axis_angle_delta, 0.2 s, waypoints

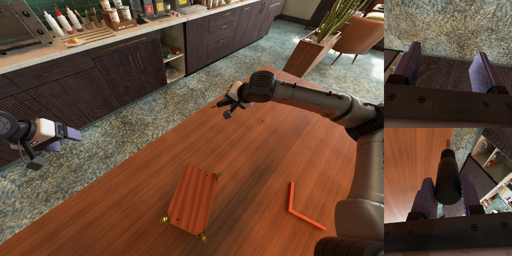R 530 -372 269, 61 -3 -79, 64 61 47, 34. L 622 250 265, 20 -26 -94, 7 97 -25, 70. Base. Head -27 54. Camera 225 -33 650, 52 -27 -81, -45 -89 0

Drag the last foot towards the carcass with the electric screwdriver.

right position: 0.7 5.0 0.5; rotation: 0.06 1.00 -0.06 8.7; gripper: 0.0
left position: -1.1 -1.5 -0.7; rotation: -0.04 -0.45 -0.89 20.2
base: 0.0 0.0 0.0
head: -0.1 0.0
